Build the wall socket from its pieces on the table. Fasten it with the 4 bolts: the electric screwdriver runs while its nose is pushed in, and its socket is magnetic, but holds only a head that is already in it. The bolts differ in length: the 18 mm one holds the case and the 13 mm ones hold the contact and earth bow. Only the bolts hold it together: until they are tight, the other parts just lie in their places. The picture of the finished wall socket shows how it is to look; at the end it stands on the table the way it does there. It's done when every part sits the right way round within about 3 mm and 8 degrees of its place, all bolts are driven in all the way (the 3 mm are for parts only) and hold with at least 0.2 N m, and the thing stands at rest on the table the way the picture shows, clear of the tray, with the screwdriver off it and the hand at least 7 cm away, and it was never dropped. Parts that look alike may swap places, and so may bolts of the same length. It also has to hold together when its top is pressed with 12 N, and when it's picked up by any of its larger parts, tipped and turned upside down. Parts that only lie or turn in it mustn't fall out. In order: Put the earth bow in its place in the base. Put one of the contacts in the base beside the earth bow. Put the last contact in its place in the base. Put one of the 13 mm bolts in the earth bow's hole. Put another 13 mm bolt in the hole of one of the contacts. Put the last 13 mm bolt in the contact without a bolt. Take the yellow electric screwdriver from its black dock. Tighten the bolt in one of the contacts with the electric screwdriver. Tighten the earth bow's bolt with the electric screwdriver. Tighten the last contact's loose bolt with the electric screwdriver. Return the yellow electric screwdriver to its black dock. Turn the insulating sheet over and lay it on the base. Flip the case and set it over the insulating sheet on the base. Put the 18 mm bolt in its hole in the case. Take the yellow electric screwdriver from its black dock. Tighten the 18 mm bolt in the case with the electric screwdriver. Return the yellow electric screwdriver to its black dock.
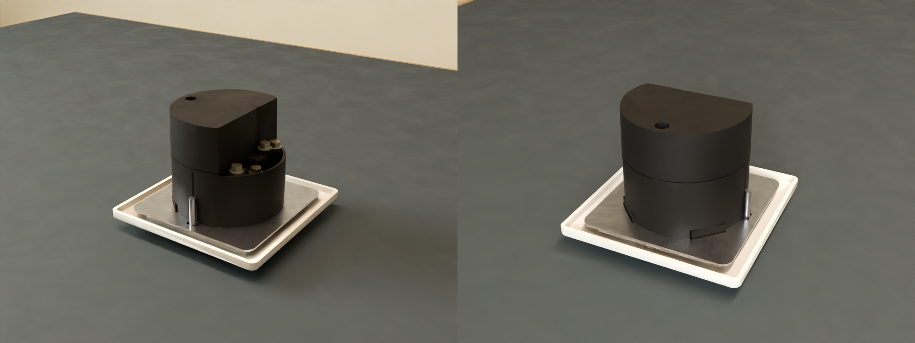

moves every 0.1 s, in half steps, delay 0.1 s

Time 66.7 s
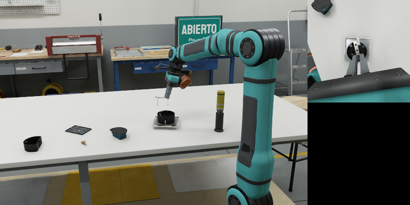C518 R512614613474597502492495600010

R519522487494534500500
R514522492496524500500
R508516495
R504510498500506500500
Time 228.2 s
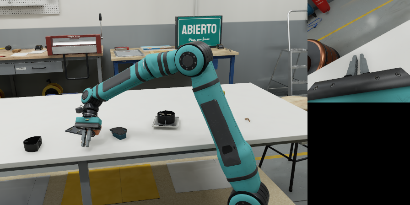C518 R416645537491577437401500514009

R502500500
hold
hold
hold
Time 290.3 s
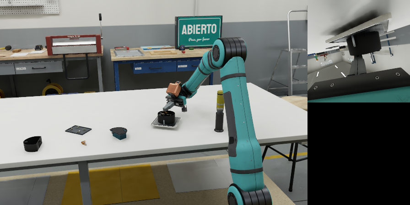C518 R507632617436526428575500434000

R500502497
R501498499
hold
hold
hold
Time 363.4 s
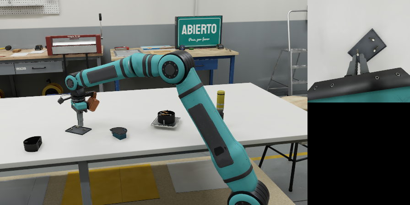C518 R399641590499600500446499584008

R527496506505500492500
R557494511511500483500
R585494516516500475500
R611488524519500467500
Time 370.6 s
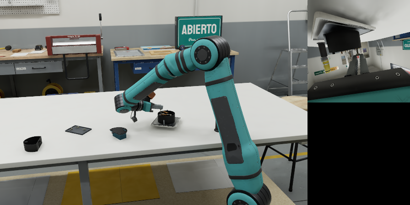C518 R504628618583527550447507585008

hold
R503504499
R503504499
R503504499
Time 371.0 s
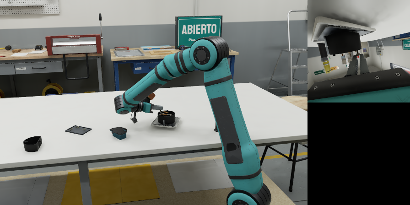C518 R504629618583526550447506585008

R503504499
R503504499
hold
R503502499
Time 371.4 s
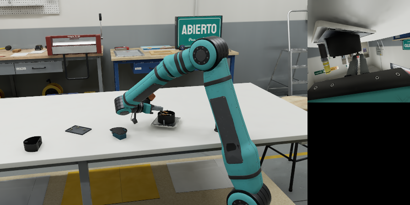C518 R504630618583526550447506585008

hold
R503502499
R501502498
R500502500
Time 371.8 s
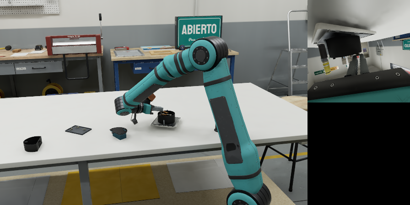C518 R504631618583526550447506585008

R500502500
hold
R503500499
R503500499
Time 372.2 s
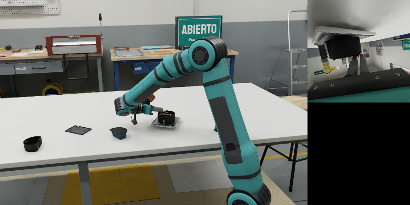C518 R504631618583526549447507585008

hold
hold
R503498499
hold
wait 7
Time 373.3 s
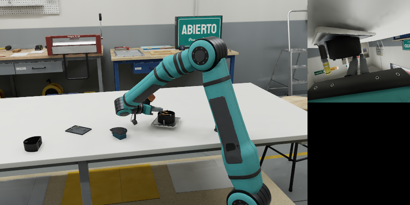C518 R504632618583527550447507585008

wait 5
R504498498
hold
R502498497
hold
hold
R501500498
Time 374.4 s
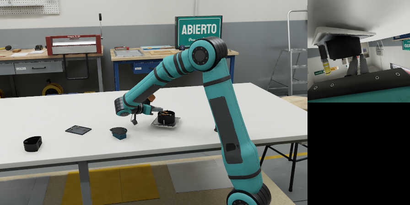C518 R504632618583526550447506585008

hold
R503498499
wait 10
R501498498500500500507
hold
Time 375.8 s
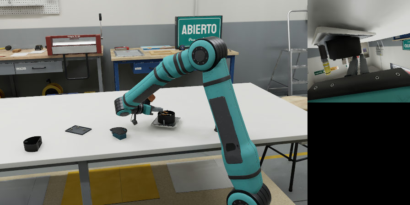C518 R504632618583526550447507585014

hold
hold
R499496497
R494492494
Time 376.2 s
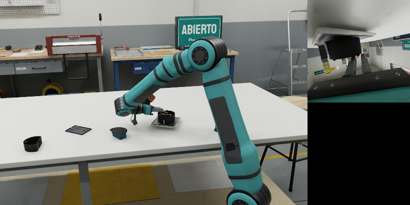C518 R503632618583526550447507585015

R489486491500500500505
R486480489
R482476487
R484478488
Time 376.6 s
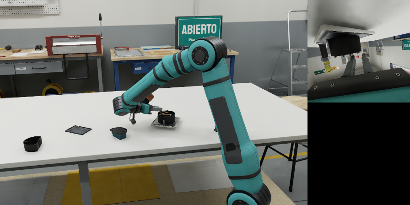C518 R501629617583526550447507585020

R487480490
R494486491
hold
hold
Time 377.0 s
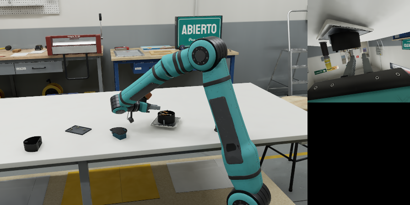C518 R499627615583526550447507585020

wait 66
R501498498499500502497
R493498496500502504507
R484500492496506510500
R463506487492512516500
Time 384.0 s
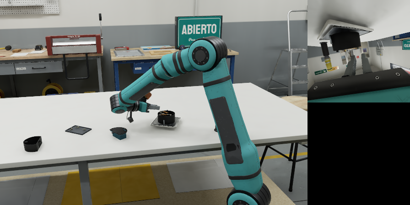C518 R498627615583528549448506585017

R443512482488518523500
R427514478487522530500
R418514475486526533500
R417514473485526537500
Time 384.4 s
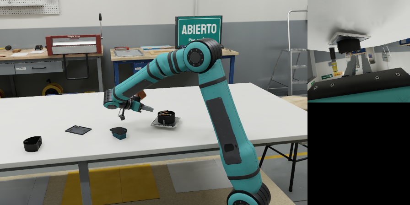C518 R489629612583541538456505590017

R417518474487528538500
R418518474488526538500
R418518475489528539500
R416516474491526539500
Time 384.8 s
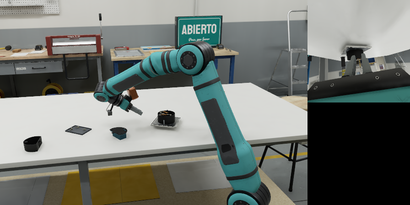C518 R474633608576561522469504595017

R414516472492526539500
R411516475494526540500
R409514478495528540500
R408512479496528542500
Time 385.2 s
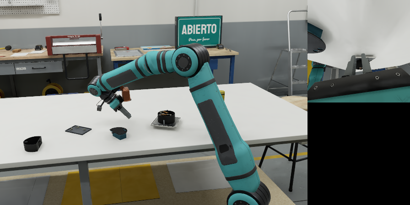C518 R459636604563577509483503599017

R408514477498526542500
R410514477500526542500
R409514476501526540500
R407512481503526540500
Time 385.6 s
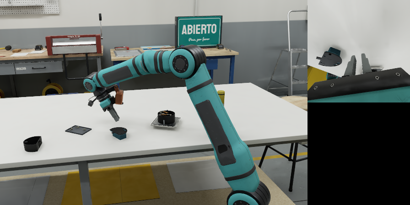C518 R444639600544590500498501600017

R406510482504526542500
R407508482506526542500
R410508479507526542500
R411510478509526541500
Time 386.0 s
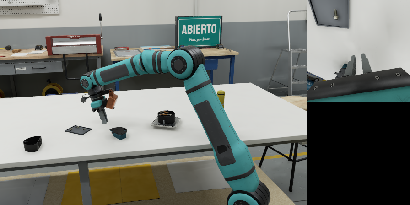C518 R428641597522597497513500599017

R412512481510526541500
R413512484512524539500
R417510487511524537500
R431506492510518530500
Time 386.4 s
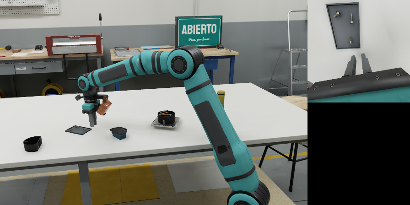C518 R412644594500600501527499596017

R450504494507514523500
R474500498505508515500
R489498498503504508500
hold
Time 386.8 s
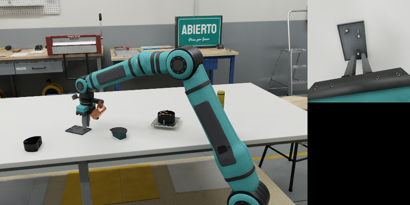C518 R404645593488599505535499594017

hold
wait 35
R502498499
R502502499
R502506499
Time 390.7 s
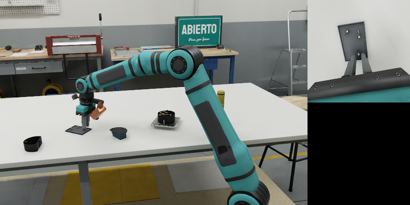C518 R404645593487599506535499594017

R504512499500498500500
R506514498
R506514498
R504512499
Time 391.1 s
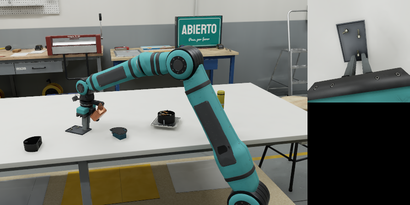C518 R404648593487599505534499594017

R502508499
R499506498
hold
hold
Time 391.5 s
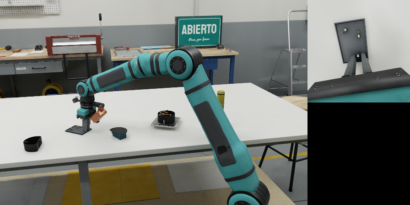C518 R404650593487599505534499594017

R502498499500500500497
hold
R502498499500500500484
hold
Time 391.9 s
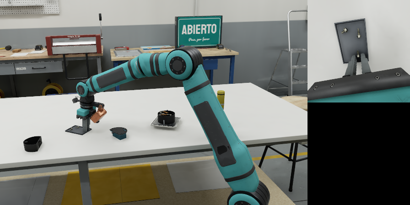C518 R404650593487599505534499594011

hold
R502492499
R502484499
R502470499
R502456499
R502456499
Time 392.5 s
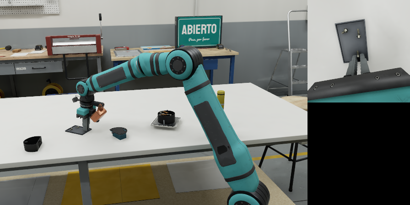C518 R404648593487599505534499594011

R502462499
R501476497
hold
hold
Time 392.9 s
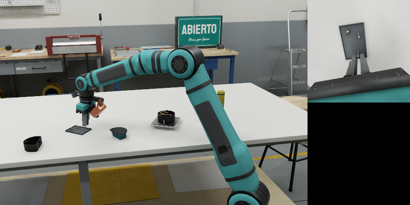C518 R404642593487599505534499594011

hold
hold
R502496499
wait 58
R506496500500498500500
R518490502499496496500
R538484505496494489500
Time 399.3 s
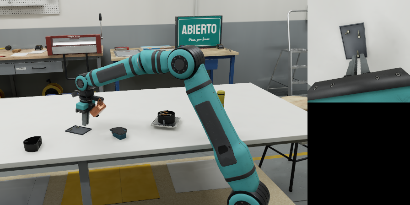C518 R404642593488599505534499594011

R568476512493492479500
R598470519489488470500
R618466526488484464500
R629466531487482460500
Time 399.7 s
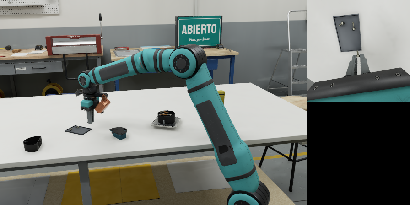C518 R413639595497600501530500595011

R632472531488482458500
R632476532489482455500
R632480531490482455500
R633480532489482455500
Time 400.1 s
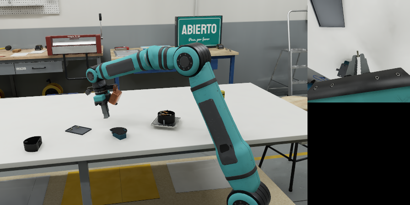C518 R434634600519598495520501598011

R635480529490482455500
R636478528493482455500
R635480529494480454500
R634480533495480454500
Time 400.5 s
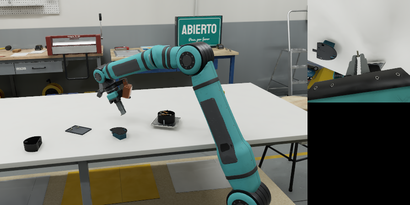C518 R456631606544590493510503599011

R633480534497480454500
R632480534498480456500
R629480535499480456500
R626482536500480456500
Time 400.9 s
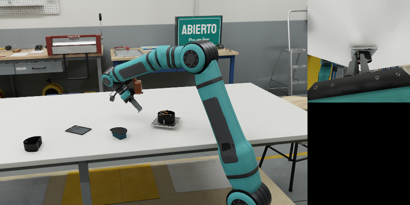C518 R481628612568574498498505600011

R623486534501480456500
R615490530502482460500
R592494525503486468500
R564500521502490478500
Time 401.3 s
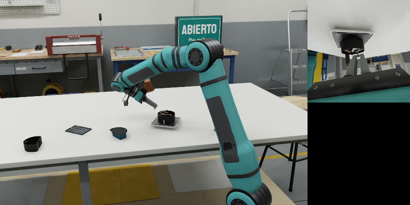C518 R499626617581558505490506599011

R537502512502494486500
R517504506501496494500
R506502503
R502502502
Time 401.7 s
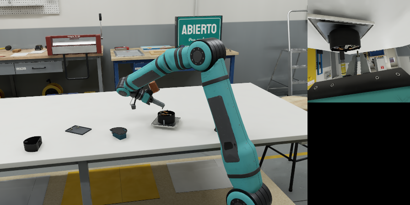C518 R507627620587549509486507599011

hold
hold
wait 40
R502500498
R504502499
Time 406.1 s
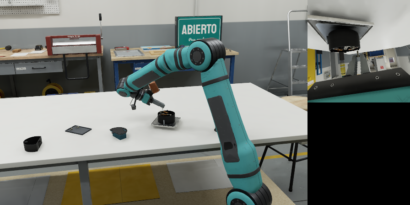C518 R507627621587549510485506599011

R505504497
R505504497500502498500
R503504496
R500504498
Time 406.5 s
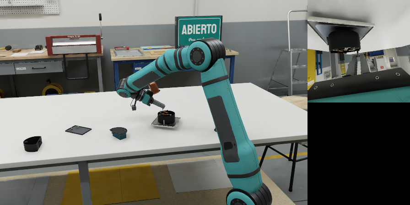C518 R507628620587549509486506599011

R500504498
R502502498
R502502498
R504502499
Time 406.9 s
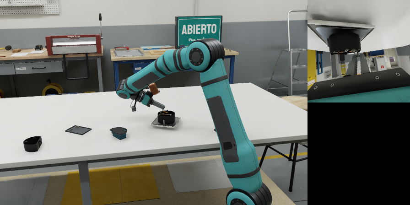C518 R507629620587548509486507599011

R502502498
R502502498
R502502500
R502504500
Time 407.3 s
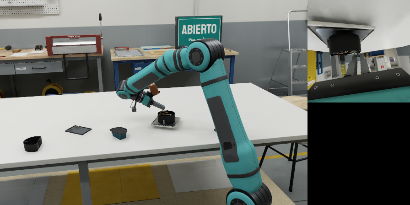C518 R507630620587548509486507599011

R502504498
R500504498
hold
R500500498
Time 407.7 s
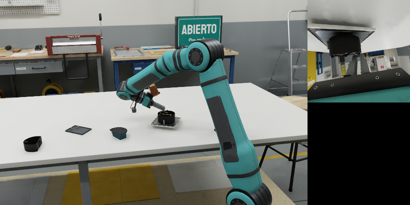C518 R507631620587548509486507599011

R500500498
hold
R502498498
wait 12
R502498498500500502500
R502500498
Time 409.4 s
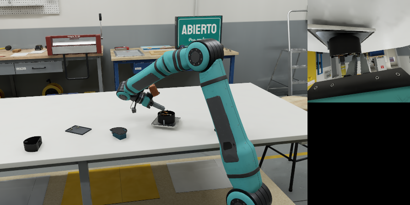C518 R507631620587548509486506599011

hold
hold
hold
hold
R502498498
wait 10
R502498500
hold
R500498500
hold
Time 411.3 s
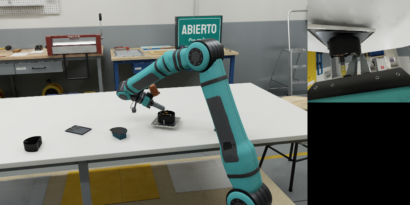C518 R507631621587549509486507599011

hold
R502500500
hold
R502498500
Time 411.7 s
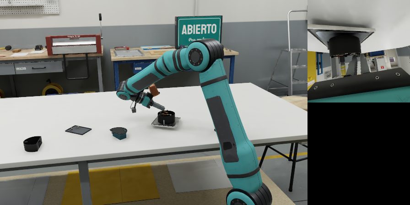C518 R507631621587549509486507599011

R502498498
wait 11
R502500498500500500514
R502500498500500500504
hold
hold
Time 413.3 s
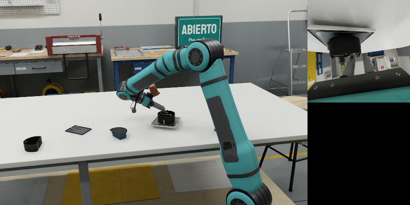C518 R507632620587549509486507599017

R500496498
R498494500
R494490499
R490486499
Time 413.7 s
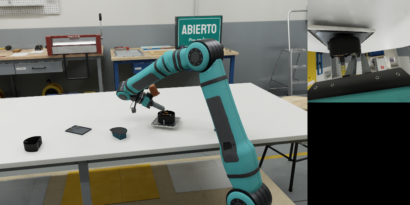C518 R507631621587549509486507599015

R484478496500500500505
R480472495
R480470495
R486474496
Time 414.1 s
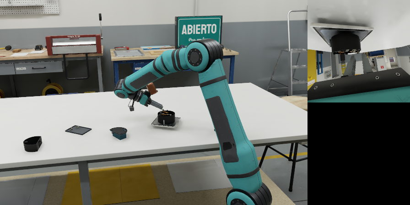C518 R503628620587549509486507599020

R492480497
hold
hold
hold
